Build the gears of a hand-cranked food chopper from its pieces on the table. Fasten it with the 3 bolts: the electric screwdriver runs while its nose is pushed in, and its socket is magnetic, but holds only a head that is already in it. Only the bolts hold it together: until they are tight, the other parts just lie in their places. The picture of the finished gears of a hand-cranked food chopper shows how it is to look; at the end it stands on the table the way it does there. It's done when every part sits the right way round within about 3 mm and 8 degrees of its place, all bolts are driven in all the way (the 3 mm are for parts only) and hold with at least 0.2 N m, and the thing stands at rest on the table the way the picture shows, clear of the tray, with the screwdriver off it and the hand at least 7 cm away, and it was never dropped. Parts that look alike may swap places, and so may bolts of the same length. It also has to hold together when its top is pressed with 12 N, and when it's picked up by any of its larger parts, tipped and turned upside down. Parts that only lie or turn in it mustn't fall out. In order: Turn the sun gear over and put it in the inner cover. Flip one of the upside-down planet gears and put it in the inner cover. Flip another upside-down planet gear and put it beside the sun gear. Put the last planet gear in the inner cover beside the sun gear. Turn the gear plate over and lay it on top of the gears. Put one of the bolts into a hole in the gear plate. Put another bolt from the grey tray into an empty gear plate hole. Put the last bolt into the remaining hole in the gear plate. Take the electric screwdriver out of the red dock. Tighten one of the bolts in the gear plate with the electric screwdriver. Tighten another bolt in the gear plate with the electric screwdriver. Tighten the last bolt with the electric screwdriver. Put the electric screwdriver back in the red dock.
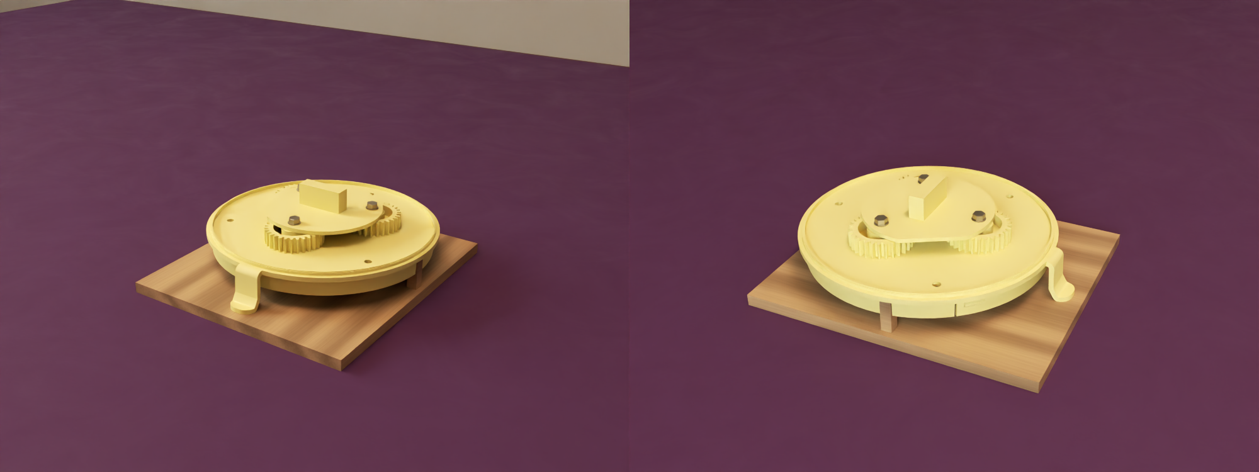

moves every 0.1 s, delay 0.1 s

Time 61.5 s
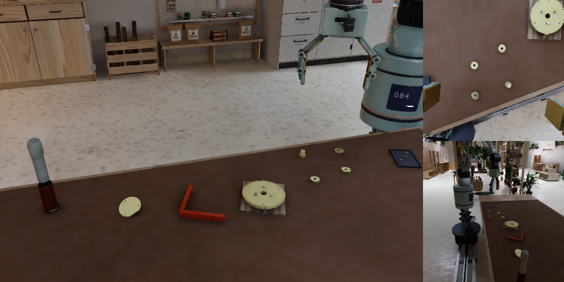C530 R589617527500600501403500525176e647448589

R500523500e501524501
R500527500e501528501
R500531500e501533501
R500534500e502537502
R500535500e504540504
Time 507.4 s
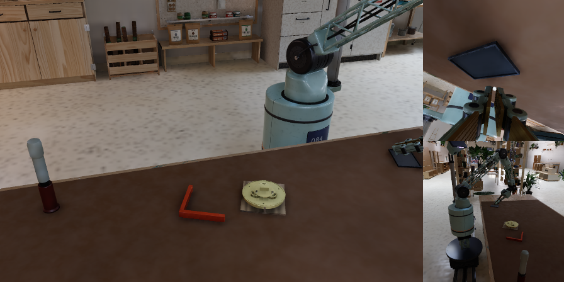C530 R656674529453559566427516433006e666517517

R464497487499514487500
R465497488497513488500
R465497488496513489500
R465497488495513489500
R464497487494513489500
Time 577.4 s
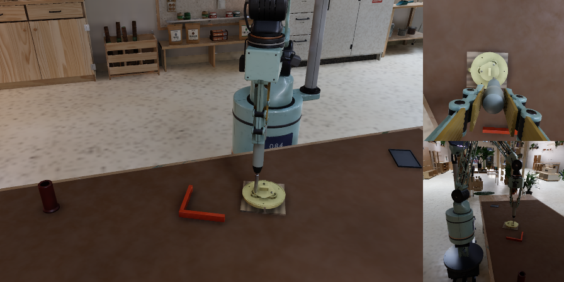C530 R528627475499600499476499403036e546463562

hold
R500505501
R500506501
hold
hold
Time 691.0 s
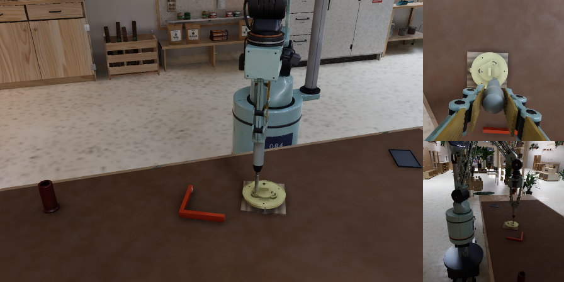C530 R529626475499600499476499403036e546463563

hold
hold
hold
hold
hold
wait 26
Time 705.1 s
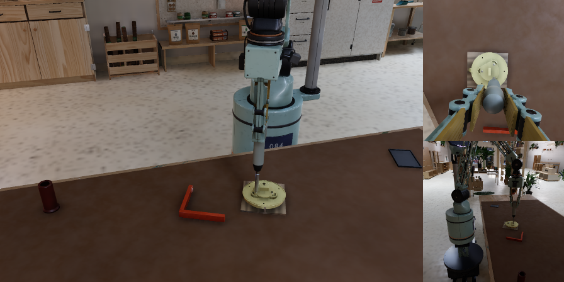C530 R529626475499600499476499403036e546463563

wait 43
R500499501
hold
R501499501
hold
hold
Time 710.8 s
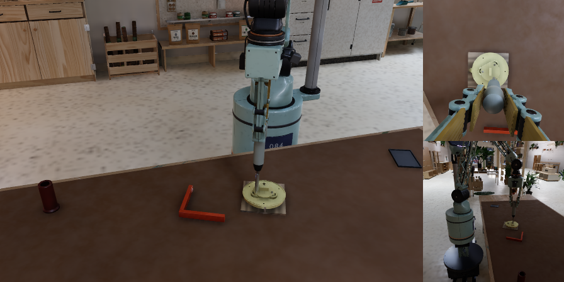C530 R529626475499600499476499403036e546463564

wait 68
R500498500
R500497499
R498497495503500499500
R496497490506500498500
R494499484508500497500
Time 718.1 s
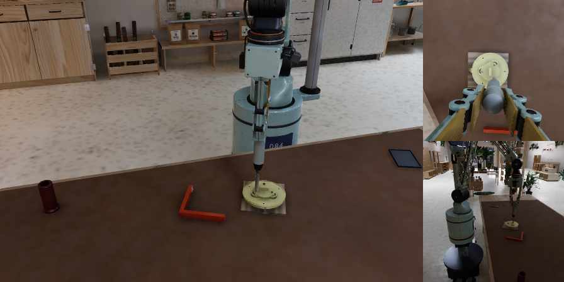C530 R528625474500600501476501403036e545464560

R493500481509500497500
R493503479510500497500
R494503480509500497500
R495503486506500498500
R497501493502500499500
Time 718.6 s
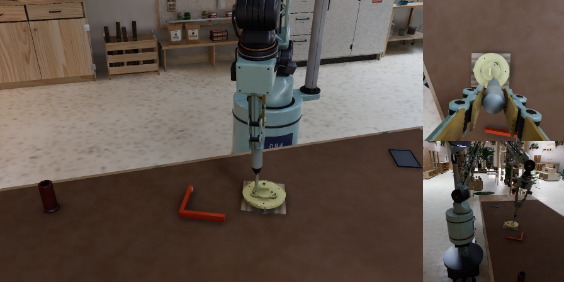C530 R525626465506598519477519405036e540471543

R499500498500500500500
hold
R500499500
hold
hold
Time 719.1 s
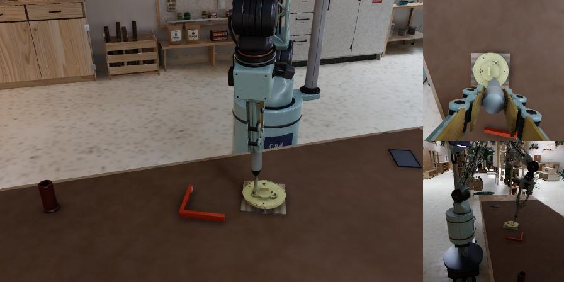C530 R525626463507598521477522405036e539473539

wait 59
R501499501
hold
hold
R500498501
hold
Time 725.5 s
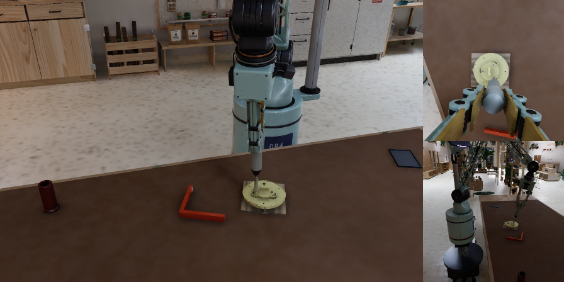C530 R525626464507598521477522405036e539473539

hold
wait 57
R500499499
R500499499501500500500
R500499499
hold
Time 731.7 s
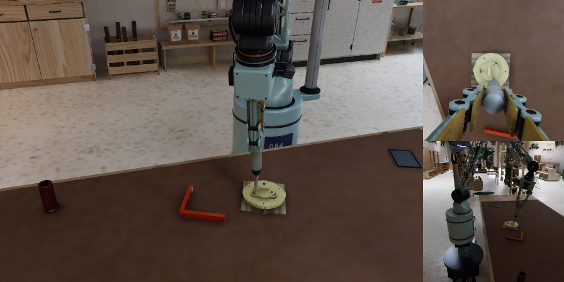C530 R525626463507597521477522405036e539473539

hold
R500499499
hold
hold
hold
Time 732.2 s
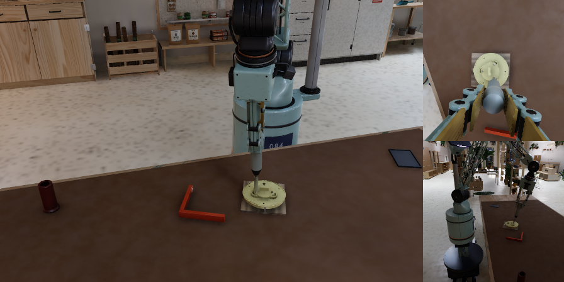C530 R525626463507597521477522405036e539474539

hold
hold
hold
hold
hold
hold
hold
hold
hold
hold
hold
hold
hold
hold
hold
hold
hold
hold
hold
hold
hold
hold
hold
hold
hold
hold
hold
hold
hold
hold
hold
hold
hold
hold
hold
hold
hold
hold
hold
hold
hold
hold
hold
hold
hold
hold
hold
hold
hold
hold
hold
hold
hold
hold
hold
hold
hold
hold
hold
hold
R500499501
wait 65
R500500500
R500501501
R500501501
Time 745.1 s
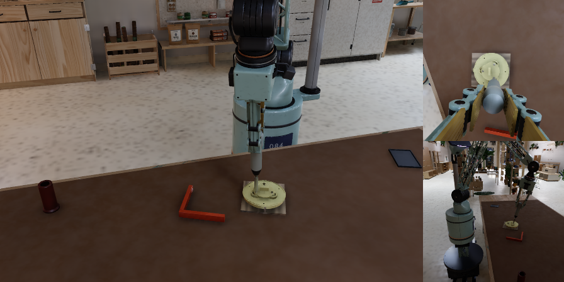C530 R525627464507597521477522405036e539474539

R500501501
R500501500
hold
R500500500
hold
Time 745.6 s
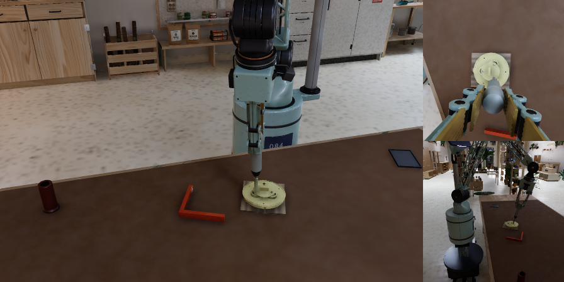C530 R525628464507597521477522405036e539474538

hold
hold
hold
hold
hold
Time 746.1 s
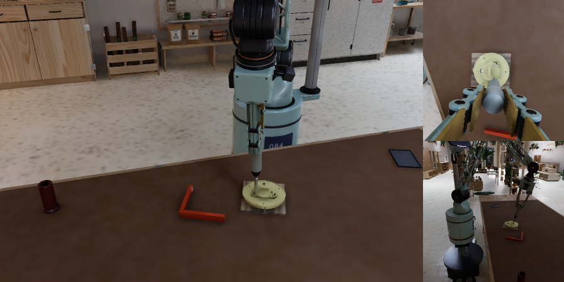C530 R525628464507597521477522405036e539474538

hold
hold
hold
hold
hold
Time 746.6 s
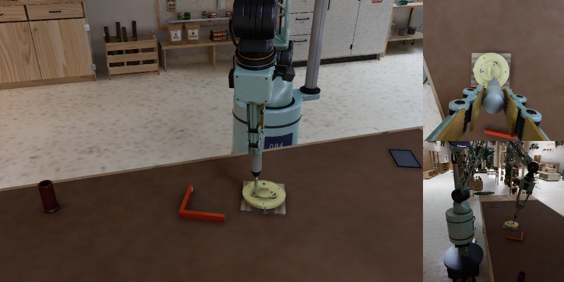C530 R525628464507597521477522405036e539474538

hold
hold
hold
hold
hold
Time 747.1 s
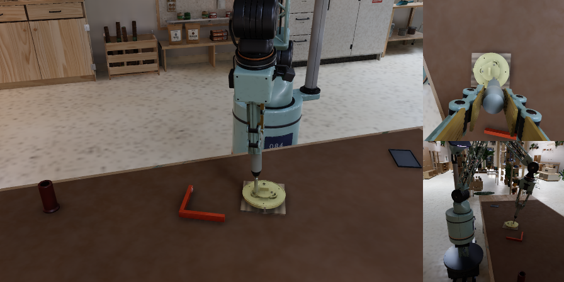C530 R525628464507597521477522405036e539474538

hold
hold
hold
hold
hold
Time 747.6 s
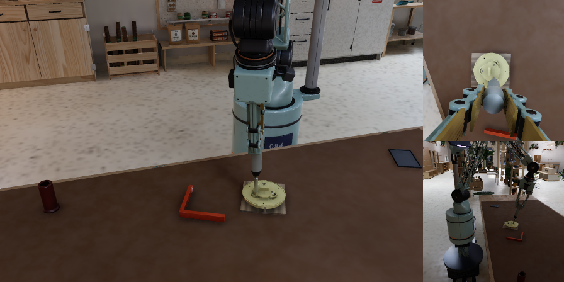C530 R525628464507597521477522405036e539474538

hold
hold
hold
hold
hold
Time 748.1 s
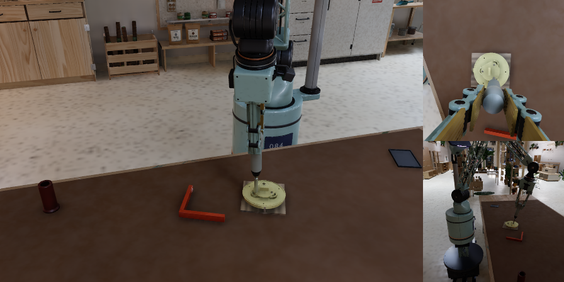C530 R525628464507597521477522405036e539474538

hold
hold
hold
hold
hold
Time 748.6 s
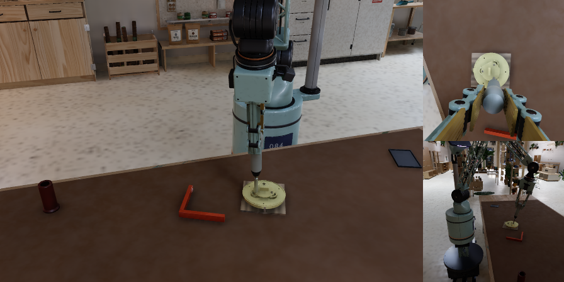C530 R525628464507597521477522405036e539474538

hold
hold
hold
hold
hold
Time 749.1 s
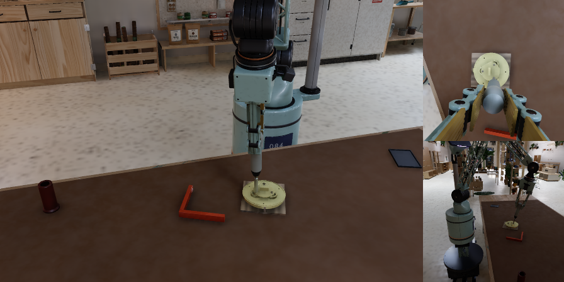C530 R525628464507597521477522405036e539474538

hold
hold
hold
hold
hold
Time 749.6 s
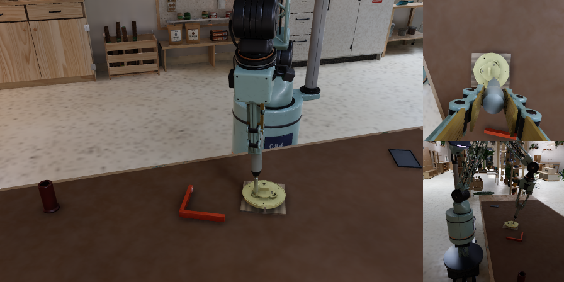C530 R525628464507597521477522405036e539474538

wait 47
R501499501
R502499504499500500500
R503498507497500501500
R503497509496500501500
R503498509495500501500
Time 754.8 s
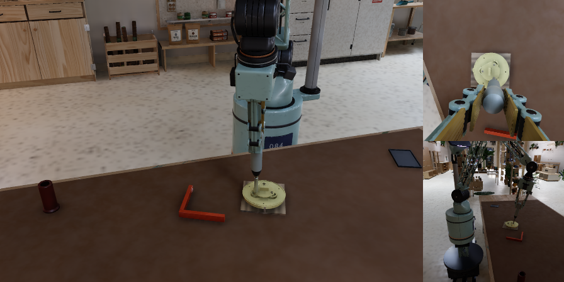C530 R525627465506598519477519405036e540472541

R503498510496500501500
R503498510496500501500
R503498510496500501500
R503498509496500501500
R504498509496500502500
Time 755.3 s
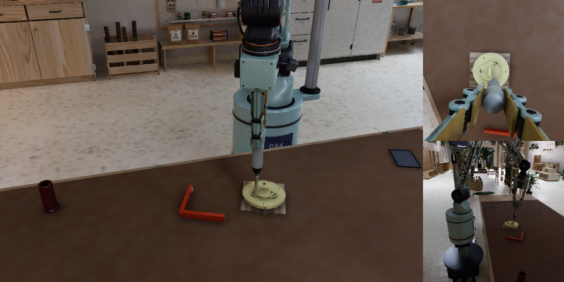C530 R527627471502600508476508403036e543466555

R504499509496500502500
R503499508497500501500
R501499505498500500500
hold
hold
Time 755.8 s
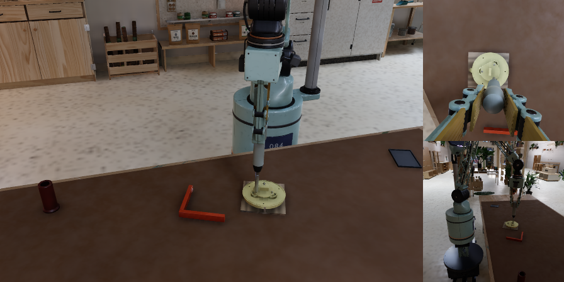C530 R528626475500600501476501403036e545463562

R500499500
hold
hold
hold
hold
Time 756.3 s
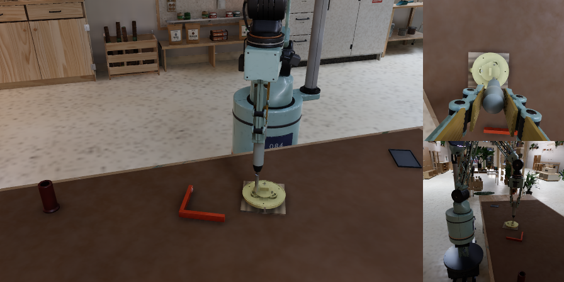C530 R528626475500600501476501403036e545463562

hold
hold
hold
hold
hold
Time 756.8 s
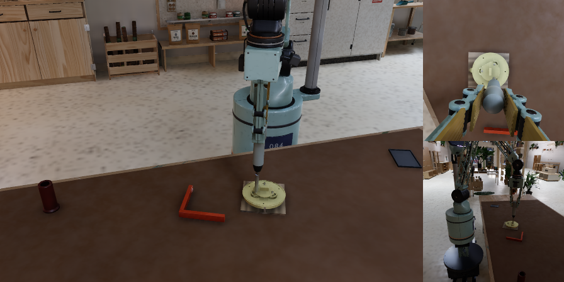C530 R528626475500600501476501403036e545463562

hold
hold
hold
hold
hold
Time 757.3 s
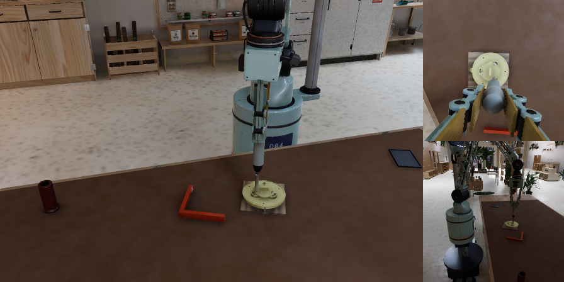C530 R528626475500600501476501403036e545463562

hold
hold
hold
hold
hold
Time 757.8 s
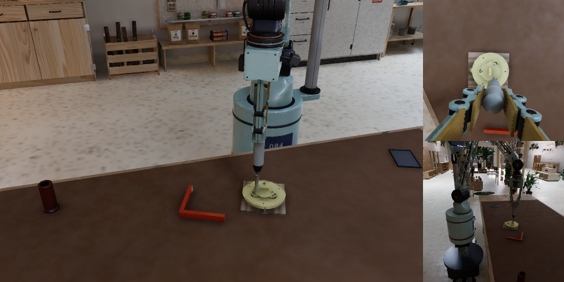C530 R528626475500600501476501403036e545463562

hold
hold
hold
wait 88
R500500500
R500501500
